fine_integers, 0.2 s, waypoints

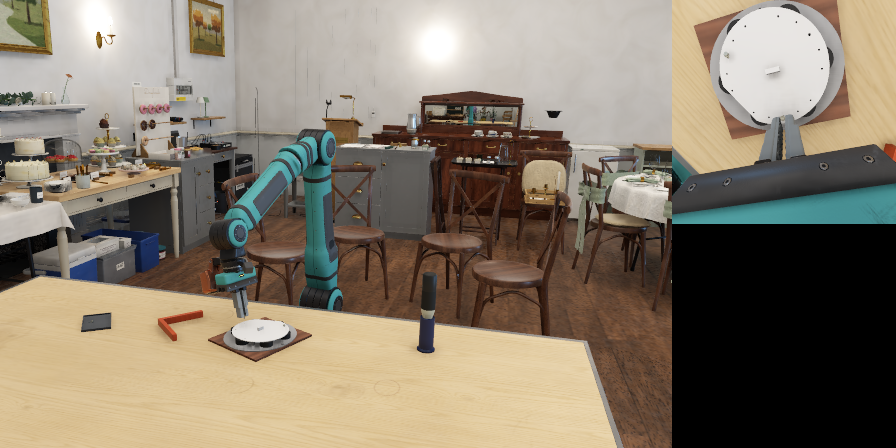R 555 -303 56, 16 15 -98, 64 -77 -1, 6. Base. Camera 2100 -322 671, -96 17 -23, 18 98 2
55493,-30258,5634,-28599,-10405,-3158,608,0,0,0

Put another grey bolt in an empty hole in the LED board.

55520,-30204,5132,-28587,-10418,-3207,14,-1,-2,1
